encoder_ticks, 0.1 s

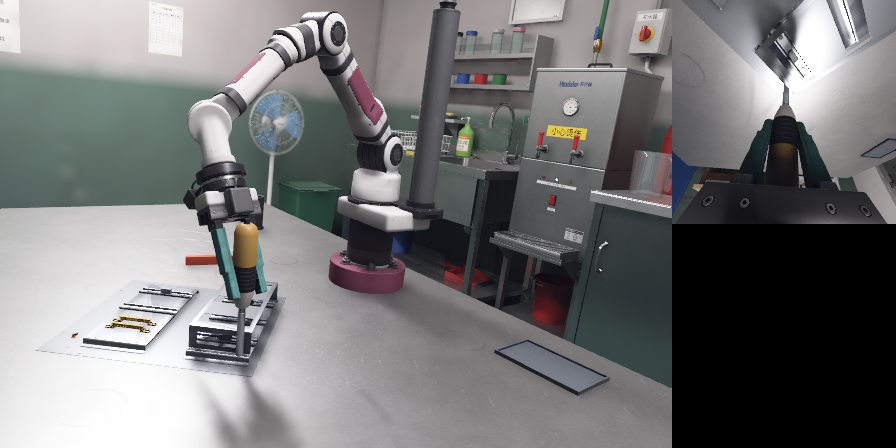R joints -17 41 89 19 61 -119, 412 243 119, -9 45 -89, -99 -14 3, 33. Camera 711 862 376, -57 -79 -22, -82 56 10
1851,2520,3062,2261,2737,689,33

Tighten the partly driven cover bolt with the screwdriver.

1850,2524,3064,2265,2730,687,1
